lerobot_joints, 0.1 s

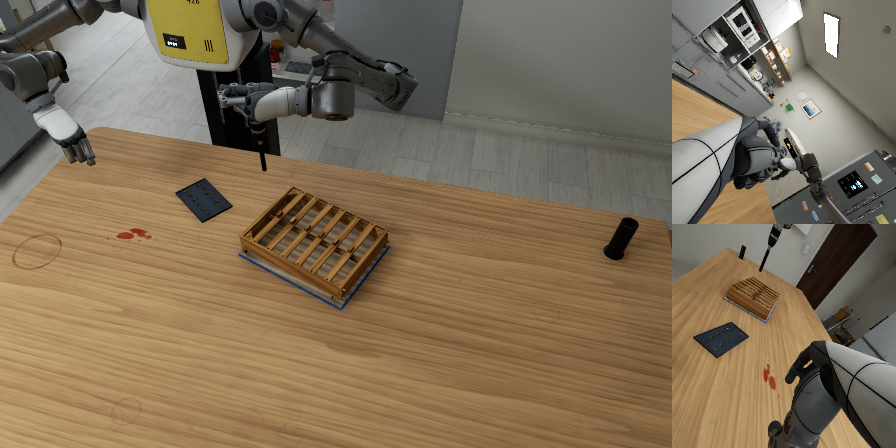R joints 48 57 -43 131 72 -69 15, 539 -121 935, -3 1 -100, 48 88 0, 35, tips 13 13 129, 17 81 124, 7 47 80, -11 44 71. L joints 8 65 20 119 144 -60 45, 460 280 1166, -41 -91 3, -91 41 3, 0, tips 25 -82 121, 26 -87 104, 5 -40 73, -13 -39 71. Torso joints 667. Base. Camera 1395 764 1816, -66 -18 -73, -25 97 -1
{"right_j1.pos": 47.9, "right_j2.pos": 56.9, "right_j3.pos": -42.6, "right_j4.pos": 130.9, "right_j5.pos": 72.2, "right_j6.pos": -69.4, "right_j7.pos": 15.2, "right_grip.pos": 34, "right_thumb_x.pos": 12.8, "right_thumb_y.pos": 12.5, "right_thumb_z.pos": 128.9, "right_index_x.pos": 16.7, "right_index_y.pos": 81.2, "right_index_z.pos": 123.6, "right_middle_x.pos": 6.8, "right_middle_y.pos": 46.7, "right_middle_z.pos": 79.8, "right_ring_x.pos": -11.0, "right_ring_y.pos": 43.6, "right_ring_z.pos": 71.0, "left_j1.pos": 8.3, "left_j2.pos": 64.5, "left_j3.pos": 20.1, "left_j4.pos": 119.3, "left_j5.pos": 144.2, "left_j6.pos": -59.8, "left_j7.pos": 45.2, "left_grip.pos": 0, "left_thumb_x.pos": 24.9, "left_thumb_y.pos": -81.8, "left_thumb_z.pos": 120.9, "left_index_x.pos": 25.5, "left_index_y.pos": -86.7, "left_index_z.pos": 104.2, "left_middle_x.pos": 5.3, "left_middle_y.pos": -39.9, "left_middle_z.pos": 73.3, "left_ring_x.pos": -12.8, "left_ring_y.pos": -39.4, "left_ring_z.pos": 71.1, "t1.pos": 667.2, "forward.pos": 0.0, "left.pos": 0.0, "turn_left.pos": 0.0}

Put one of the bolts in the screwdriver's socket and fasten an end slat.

{"right_j1.pos": 48.1, "right_j2.pos": 49.6, "right_j3.pos": -47.7, "right_j4.pos": 131.5, "right_j5.pos": 62.5, "right_j6.pos": -71.2, "right_j7.pos": 22.8, "right_grip.pos": 28, "right_thumb_x.pos": 13.8, "right_thumb_y.pos": 17.0, "right_thumb_z.pos": 124.0, "right_index_x.pos": 16.7, "right_index_y.pos": 76.7, "right_index_z.pos": 123.6, "right_middle_x.pos": 6.8, "right_middle_y.pos": 46.6, "right_middle_z.pos": 79.9, "right_ring_x.pos": -11.0, "right_ring_y.pos": 43.6, "right_ring_z.pos": 71.1, "left_j1.pos": 16.0, "left_j2.pos": 63.6, "left_j3.pos": 12.9, "left_j4.pos": 121.0, "left_j5.pos": 143.7, "left_j6.pos": -58.4, "left_j7.pos": 47.2, "left_grip.pos": 0, "left_thumb_x.pos": 28.2, "left_thumb_y.pos": -95.3, "left_thumb_z.pos": 109.7, "left_index_x.pos": 24.9, "left_index_y.pos": -80.1, "left_index_z.pos": 103.8, "left_middle_x.pos": 5.5, "left_middle_y.pos": -42.3, "left_middle_z.pos": 67.8, "left_ring_x.pos": -12.8, "left_ring_y.pos": -40.6, "left_ring_z.pos": 67.3, "t1.pos": 667.6, "forward.pos": 0.1, "left.pos": -0.2, "turn_left.pos": 0.0}
